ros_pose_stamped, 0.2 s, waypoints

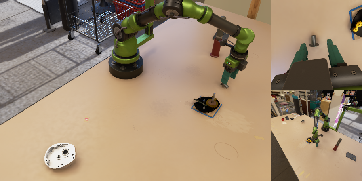R 448 175 66, -9 1 -100, -16 -99 0, 50. Camera 749 -820 841, -48 57 -66, 77 64 0
pose: {position: {x: 0.4475, y: 0.1752, z: 0.0658}, orientation: {x: -0.996, y: 0.080, z: 0.044, w: 0.002}}
gripper: {position: 0.0497}

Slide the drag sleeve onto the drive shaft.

pose: {position: {x: 0.4475, y: 0.1835, z: 0.0596}, orientation: {x: -0.991, y: 0.133, z: 0.008, w: 0.001}}
